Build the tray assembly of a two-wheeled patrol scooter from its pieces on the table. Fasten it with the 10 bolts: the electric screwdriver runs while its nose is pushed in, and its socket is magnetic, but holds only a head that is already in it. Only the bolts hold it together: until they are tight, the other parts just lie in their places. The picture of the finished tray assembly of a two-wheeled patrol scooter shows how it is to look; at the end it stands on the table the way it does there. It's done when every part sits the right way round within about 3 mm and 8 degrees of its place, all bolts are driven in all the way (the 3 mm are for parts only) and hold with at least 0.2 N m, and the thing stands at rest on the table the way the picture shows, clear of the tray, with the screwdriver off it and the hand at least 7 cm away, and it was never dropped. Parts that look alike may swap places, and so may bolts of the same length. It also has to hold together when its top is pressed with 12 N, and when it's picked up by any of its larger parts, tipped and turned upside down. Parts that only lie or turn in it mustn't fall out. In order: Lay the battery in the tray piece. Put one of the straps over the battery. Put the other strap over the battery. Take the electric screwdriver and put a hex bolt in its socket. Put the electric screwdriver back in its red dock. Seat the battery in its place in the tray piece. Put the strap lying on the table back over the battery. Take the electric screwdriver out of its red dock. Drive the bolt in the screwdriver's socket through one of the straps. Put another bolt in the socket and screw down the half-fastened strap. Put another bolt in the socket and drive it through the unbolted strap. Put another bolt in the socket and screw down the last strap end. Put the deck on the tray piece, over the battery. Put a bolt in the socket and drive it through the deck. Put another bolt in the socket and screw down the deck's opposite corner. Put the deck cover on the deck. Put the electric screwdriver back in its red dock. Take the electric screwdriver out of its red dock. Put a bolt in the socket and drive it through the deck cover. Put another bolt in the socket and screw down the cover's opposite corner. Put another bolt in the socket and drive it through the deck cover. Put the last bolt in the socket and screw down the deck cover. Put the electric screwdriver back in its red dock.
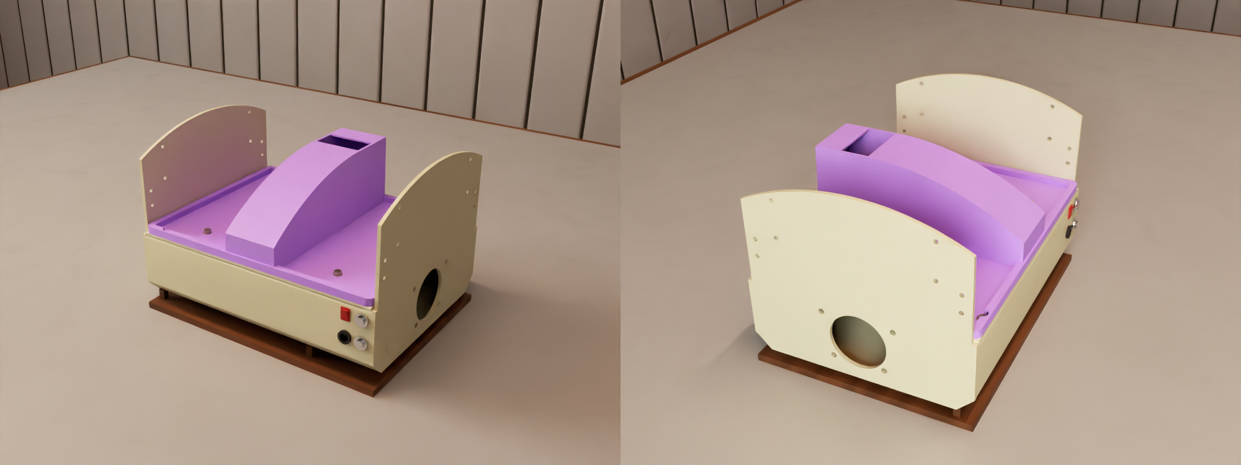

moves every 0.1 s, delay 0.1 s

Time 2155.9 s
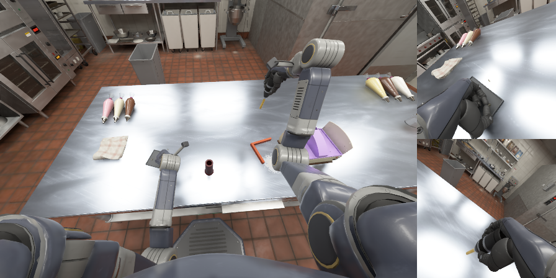C554 R564589378499599514492486599027t516527624i523570625m506569624r490543556l478541551e567606304 L450673337512598516578501437000t518462606i520448608m507456574r490460566l479461559e466634233

Lt500500499i500501499
Lt500498498i500504497m500500497r500500497l500499498
Ll501500497
Lm500500497r500500497l501500497
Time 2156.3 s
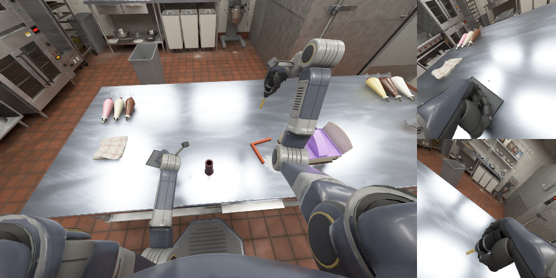C554 R564589378499599514492486599027t516527624i523570625m506569624r490543556l478541551e567606304 L450673337511598516578501437000t518462605i519449607m507456573r490460565l479461558e466634233

Li500503499m500500497r500500497l501500498
Lm500500497r500500497l500500498
Lm500500497r500500497l500500498
Lm500500497r500500497l500500498
